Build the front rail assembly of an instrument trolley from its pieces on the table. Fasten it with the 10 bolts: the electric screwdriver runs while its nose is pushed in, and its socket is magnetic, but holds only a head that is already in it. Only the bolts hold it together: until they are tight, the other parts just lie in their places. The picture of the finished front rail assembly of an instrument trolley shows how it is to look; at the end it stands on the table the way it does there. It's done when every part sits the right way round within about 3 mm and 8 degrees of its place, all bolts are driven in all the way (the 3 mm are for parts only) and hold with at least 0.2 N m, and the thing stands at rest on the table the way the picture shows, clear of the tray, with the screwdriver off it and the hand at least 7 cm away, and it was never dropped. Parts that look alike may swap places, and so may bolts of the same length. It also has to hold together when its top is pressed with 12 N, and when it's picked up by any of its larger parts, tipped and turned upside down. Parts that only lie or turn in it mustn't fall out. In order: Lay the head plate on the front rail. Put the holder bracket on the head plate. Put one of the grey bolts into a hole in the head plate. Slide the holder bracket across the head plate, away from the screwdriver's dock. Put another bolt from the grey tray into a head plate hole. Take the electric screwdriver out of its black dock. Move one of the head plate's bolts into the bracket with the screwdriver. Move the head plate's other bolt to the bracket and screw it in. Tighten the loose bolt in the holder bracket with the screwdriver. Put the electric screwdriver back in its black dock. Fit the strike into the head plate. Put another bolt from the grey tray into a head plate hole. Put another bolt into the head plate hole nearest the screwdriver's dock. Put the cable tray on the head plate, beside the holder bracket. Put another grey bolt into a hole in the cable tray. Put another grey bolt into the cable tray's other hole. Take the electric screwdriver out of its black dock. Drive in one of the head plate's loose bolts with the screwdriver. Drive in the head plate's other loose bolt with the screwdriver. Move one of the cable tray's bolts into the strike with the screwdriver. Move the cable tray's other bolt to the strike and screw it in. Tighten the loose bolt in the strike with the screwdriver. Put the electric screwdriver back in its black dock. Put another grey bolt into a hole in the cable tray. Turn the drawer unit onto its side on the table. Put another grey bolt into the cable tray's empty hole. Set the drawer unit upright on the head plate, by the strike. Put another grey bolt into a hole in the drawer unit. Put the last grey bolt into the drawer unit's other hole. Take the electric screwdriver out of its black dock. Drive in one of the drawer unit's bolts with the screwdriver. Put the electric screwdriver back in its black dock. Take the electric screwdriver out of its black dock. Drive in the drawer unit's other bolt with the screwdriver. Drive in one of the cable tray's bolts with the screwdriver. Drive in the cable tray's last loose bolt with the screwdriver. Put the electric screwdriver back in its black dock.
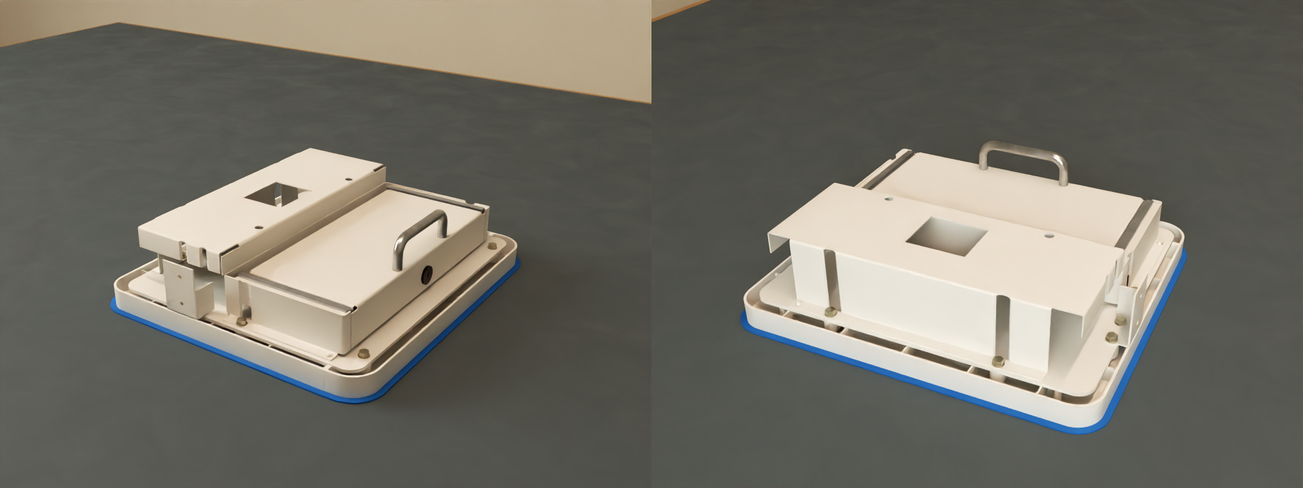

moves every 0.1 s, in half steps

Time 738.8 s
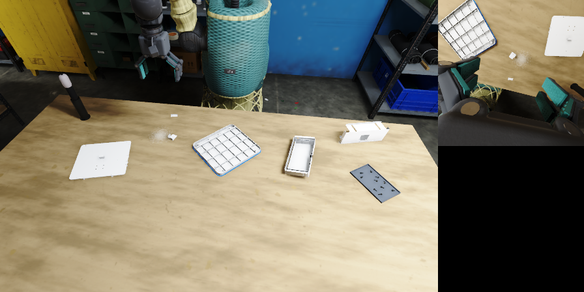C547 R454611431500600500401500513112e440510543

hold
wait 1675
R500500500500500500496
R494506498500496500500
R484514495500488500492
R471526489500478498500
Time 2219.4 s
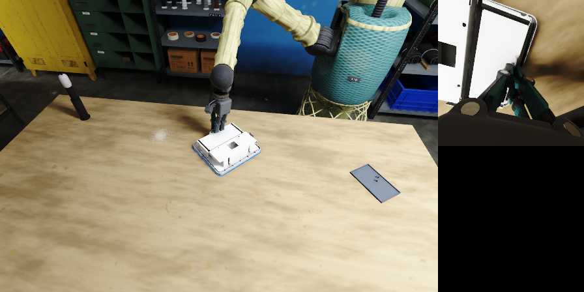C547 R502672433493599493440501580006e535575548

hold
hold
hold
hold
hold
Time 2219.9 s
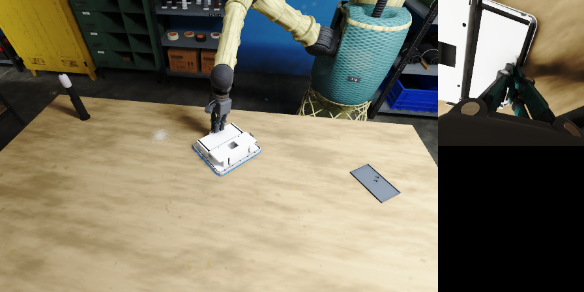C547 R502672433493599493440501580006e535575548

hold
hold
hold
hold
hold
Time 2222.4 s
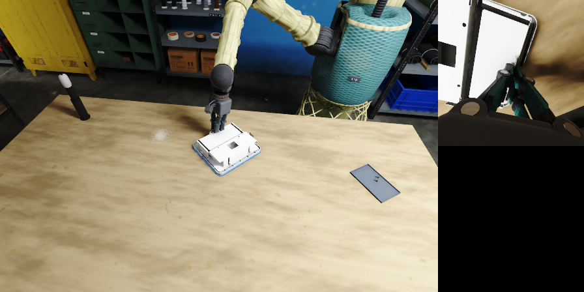C547 R502672433493599493440501580006e535575548

hold
hold
hold
hold
hold
hold
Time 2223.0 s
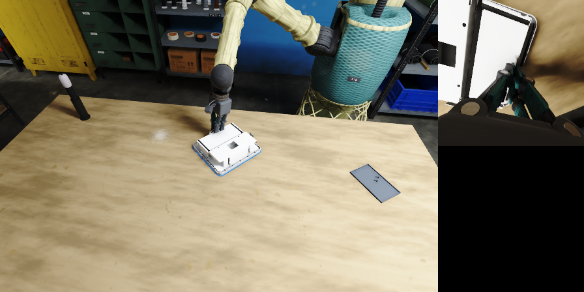C547 R502672433493599493440501580006e535575548

hold
hold
hold
hold
hold
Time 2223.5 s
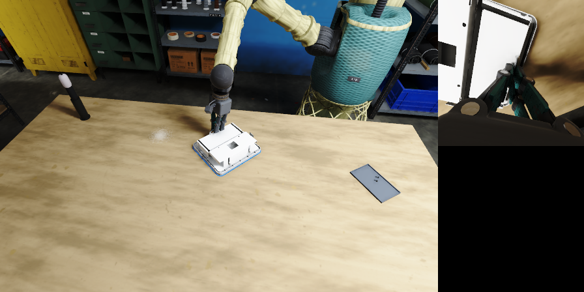C547 R502672433493599493440501580006e535575548

hold
hold
hold
hold
hold
hold
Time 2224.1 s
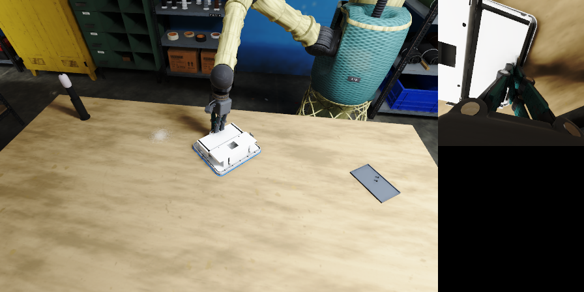C547 R502672433493599493440501580006e535575548

hold
hold
hold
hold
hold
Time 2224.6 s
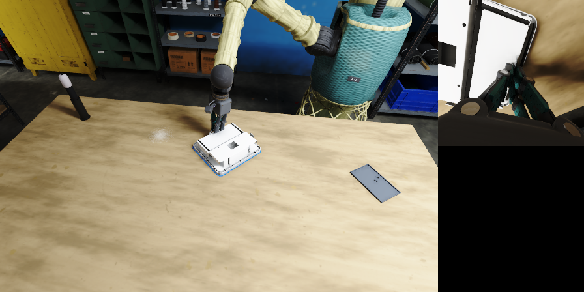C547 R502672433493599493440501580006e535575548

hold
hold
hold
hold
hold
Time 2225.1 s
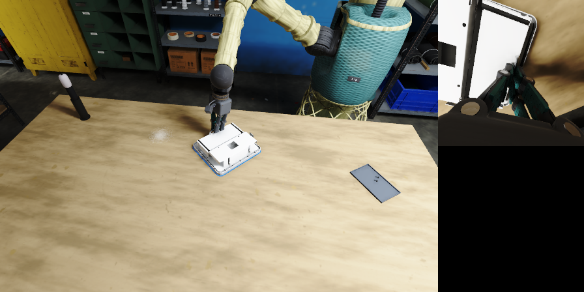C547 R502672433493599493440501580006e535575548

hold
hold
hold
R504508498
R504504498
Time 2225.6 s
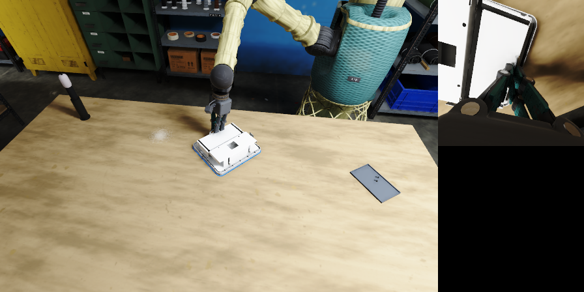C547 R502672433493599493440501580006e535575548

R504500498
R504496498
hold
hold
hold
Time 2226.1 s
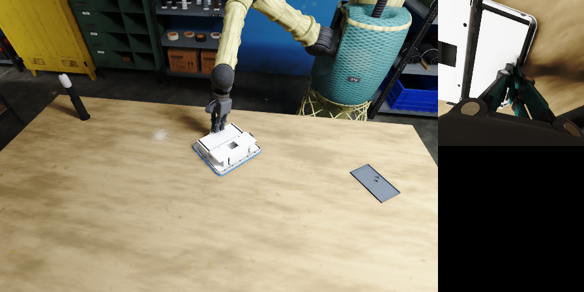C547 R502672433492599493440501580006e536574548

hold
hold
hold
hold
hold
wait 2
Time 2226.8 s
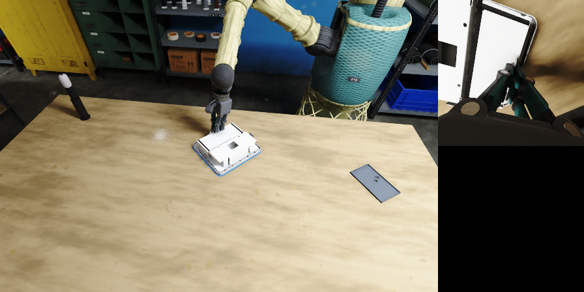C547 R502672433492599493440501580006e536574548

R504502498
R504504496e494510502
R504508496
R504510498
R504512498
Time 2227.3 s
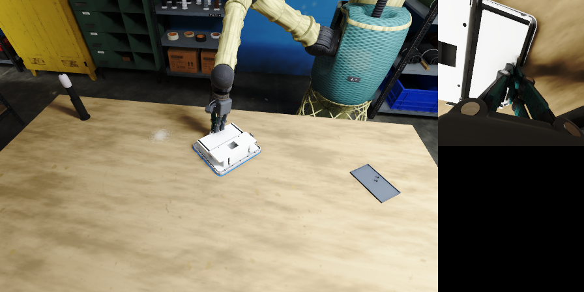C547 R502672433492599493440501580006e535576548

hold
R504512496498498502500
hold
hold
hold
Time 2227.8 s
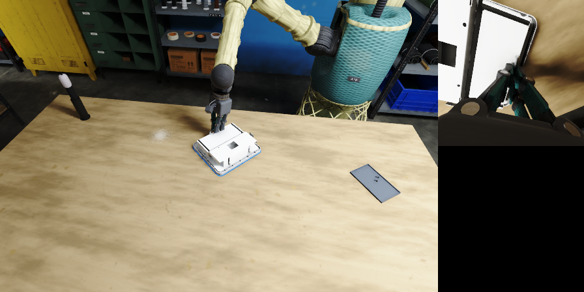C547 R502672433492599493440501580006e535576548

hold
hold
hold
hold
hold
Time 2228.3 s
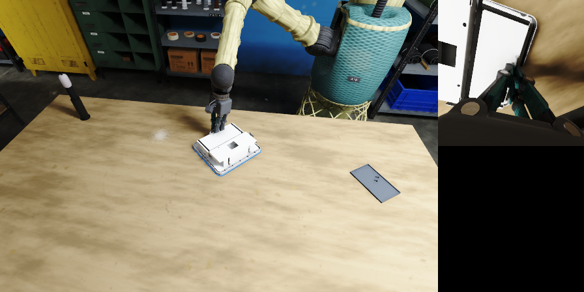C547 R502672433492599493440501580006e535576548

hold
hold
hold
hold
hold
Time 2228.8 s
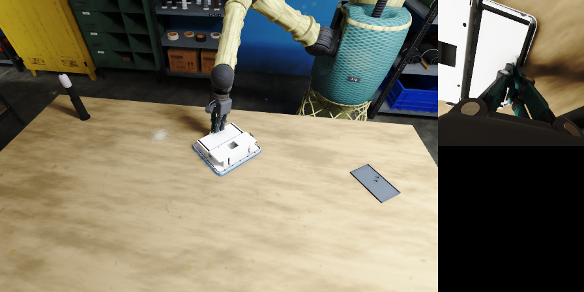C547 R502672433492599493440501580006e535576548

hold
hold
hold
hold
hold
hold
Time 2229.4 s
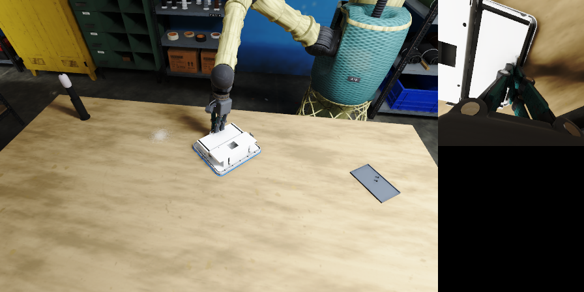C547 R502672433492599493440501580006e535576548

hold
hold
hold
hold
hold
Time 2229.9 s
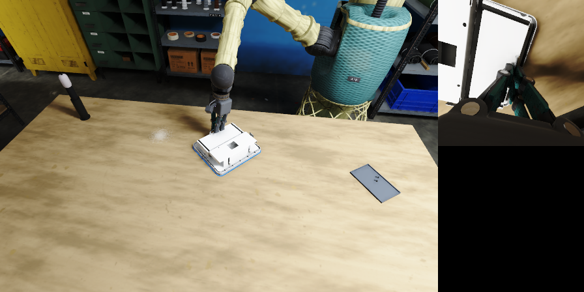C547 R502672433492599493440501580006e535576548

hold
hold
hold
hold
hold
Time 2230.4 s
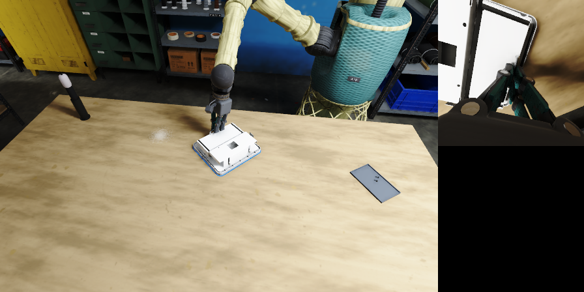C547 R502672433492599493440501580006e535576548

hold
hold
hold
hold
hold
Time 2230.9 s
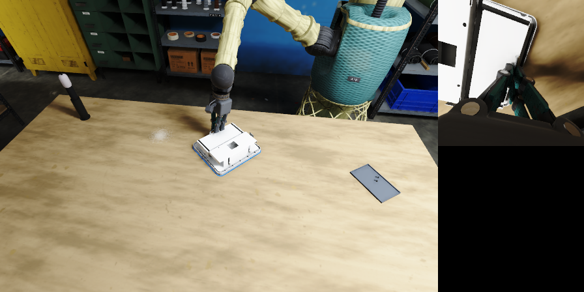C547 R502672433492599493440501580006e535576548

hold
hold
hold
hold
hold
hold
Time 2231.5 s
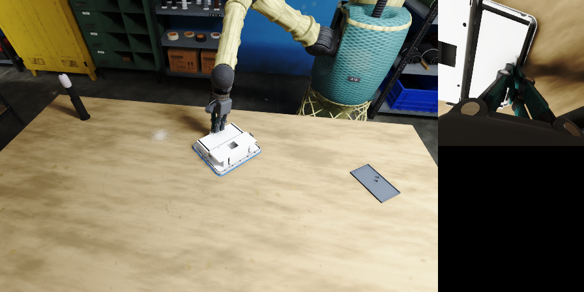C547 R502672433492599493440501580006e535576548

hold
hold
hold
hold
hold
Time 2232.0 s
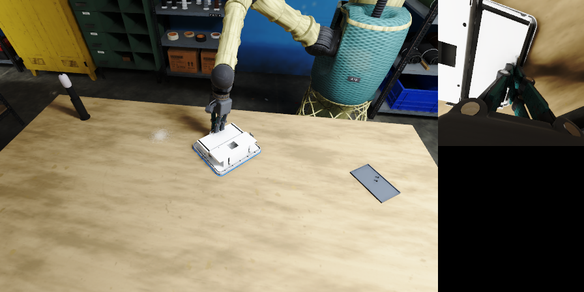C547 R502672433492599492440501580006e535576548

hold
hold
hold
hold
hold
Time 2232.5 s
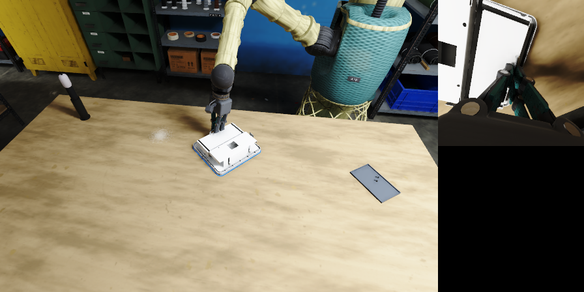C547 R502672433492599492440501580006e535576548

hold
hold
hold
hold
hold
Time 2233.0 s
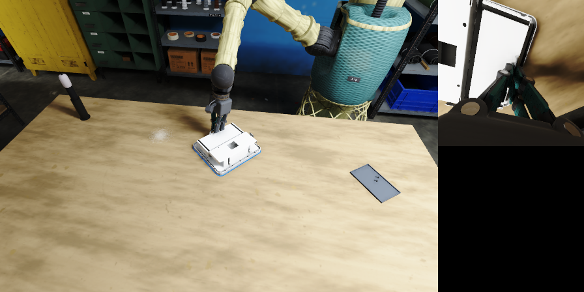C547 R502672433492599492440501580006e535576548

hold
hold
hold
hold
hold
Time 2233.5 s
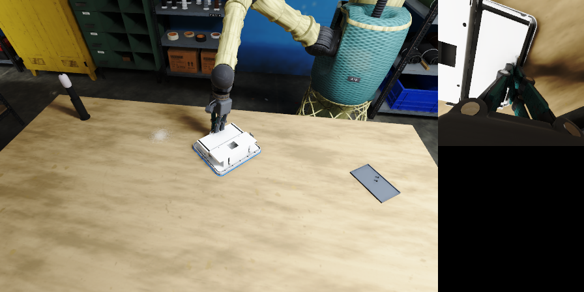C547 R502672433492599492440501580006e535576548

hold
hold
hold
hold
hold
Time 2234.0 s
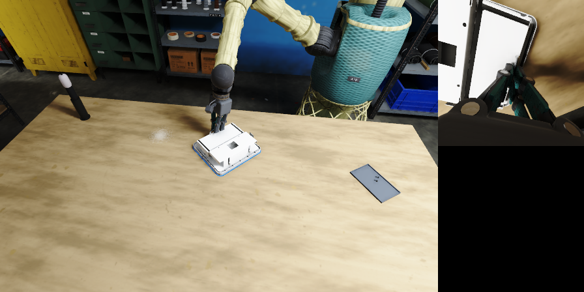C547 R502672433492599492440501580006e535575548

hold
hold
hold
hold
hold
hold
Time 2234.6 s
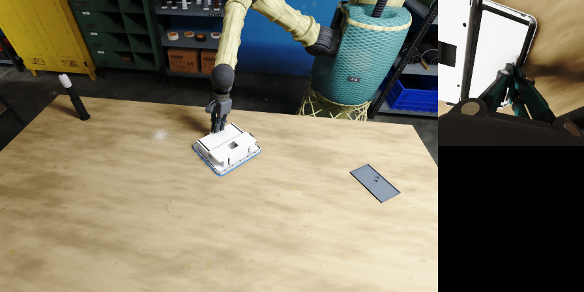C547 R502672433492599492440501580006e535575548

hold
hold
hold
hold
hold
hold
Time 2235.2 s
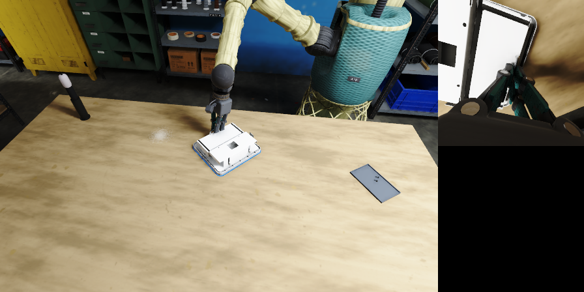C547 R502672433491599492440501580006e535575548

hold
hold
hold
hold
hold
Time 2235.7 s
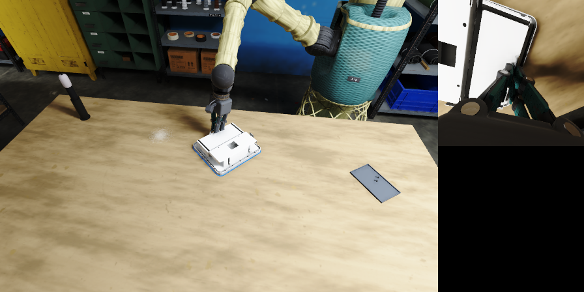C547 R502672433491599492440501580006e535575548

hold
hold
hold
hold
hold
hold
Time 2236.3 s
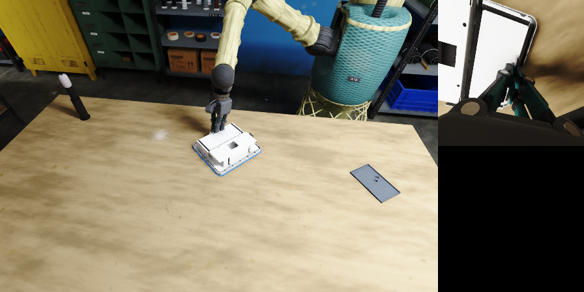C547 R502672433491599492440501580006e535575548

hold
hold
hold
R504510496
R504508496
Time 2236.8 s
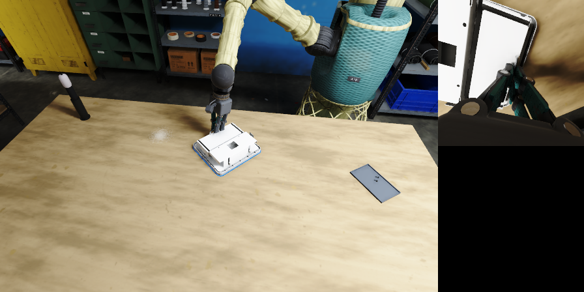C547 R502672433491599492440501580006e535575548

R504504496
R504500496
R504496496
R506494494
hold
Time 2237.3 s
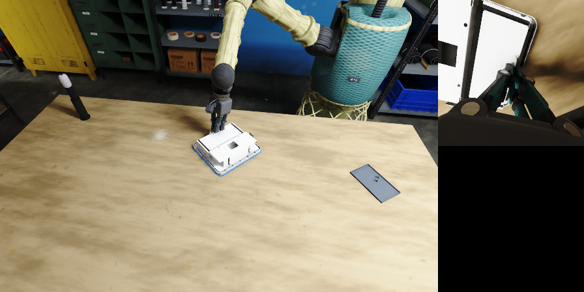C547 R502672433491599493439501580006e535575548

R506496496
hold
hold
R504498496500500500500
hold
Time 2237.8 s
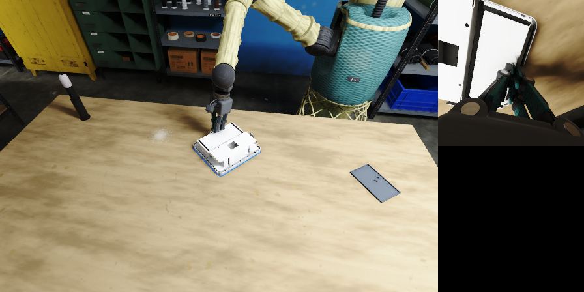C547 R503672433491599493439500580006e535575548

hold
hold
hold
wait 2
R504500498
R504504498
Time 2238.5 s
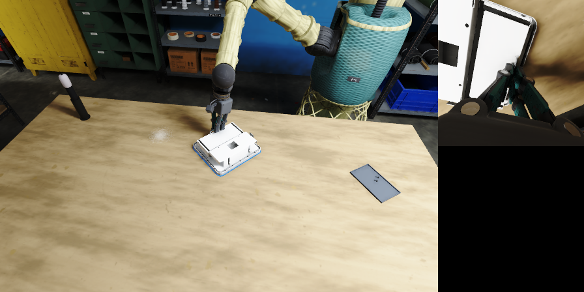C547 R503671433491599493440500580006e535574548

R504506498
R504510498
R502510498
R504510498
R504510498500498500500
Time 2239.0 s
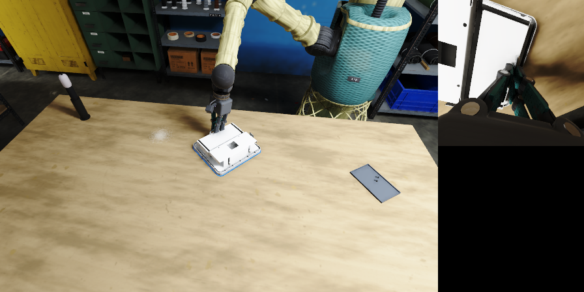C547 R502672433491599492440501580006e535575548

R504512498
hold
hold
hold
R504512498
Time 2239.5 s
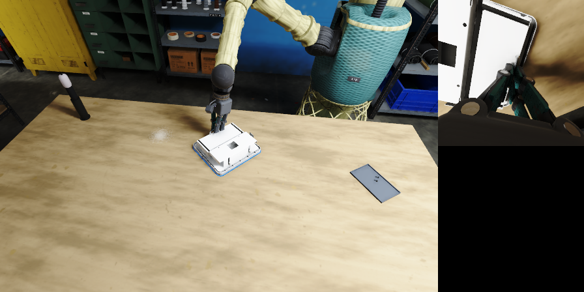C547 R502672433491599492440501580006e535575548

hold
hold
hold
hold
hold
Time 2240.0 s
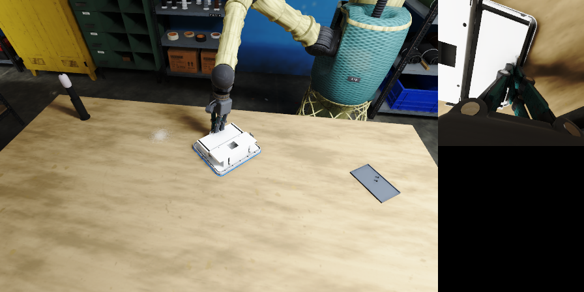C547 R502672433491599492440501580006e535575548

hold
hold
hold
hold
hold
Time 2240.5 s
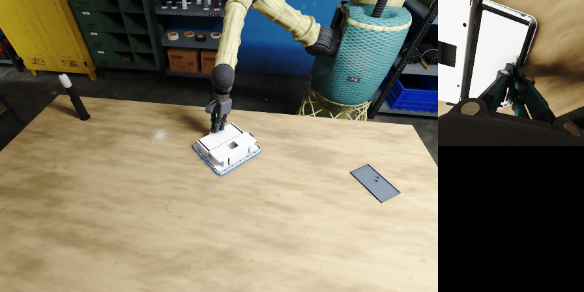C547 R502672433491599492440501580006e535575548

hold
hold
hold
hold
hold
hold
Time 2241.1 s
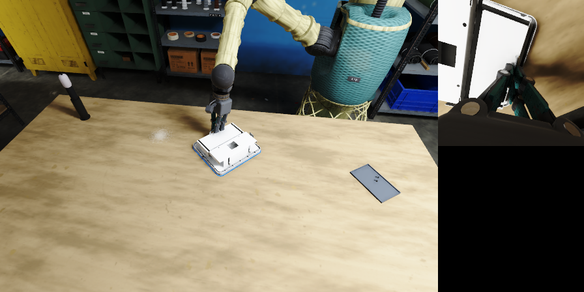C547 R502672433491599492440501580006e535575548

hold
hold
hold
hold
hold
